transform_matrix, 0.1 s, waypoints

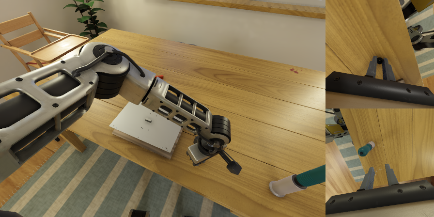R 278 -420 281, 0 0 -100, 94 -33 0, 30. L 310 -109 22, 0 0 -100, -51 86 0, 16. Base. Head 5 50. Camera 117 7 531, 64 6 -77, 10 -100 0
right matrix: 0.328 0.945 0.002 0.278 0.945 -0.328 -0.002 -0.420 -0.001 0.002 -1.000 0.281; gripper: 0.030
left matrix: -0.861 -0.509 0.000 0.310 -0.509 0.861 -0.001 -0.109 0.001 -0.001 -1.000 0.022; gripper: 0.016
base: 0.000 0.000 0.000
head: 0.096 0.872

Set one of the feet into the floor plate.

right matrix: 0.334 0.943 0.001 0.278 0.943 -0.334 -0.009 -0.420 -0.008 0.004 -1.000 0.281
left matrix: -0.864 -0.504 0.001 0.309 -0.504 0.864 -0.007 -0.110 0.002 -0.006 -1.000 0.073; gripper: 0.000
head: 0.087 0.864
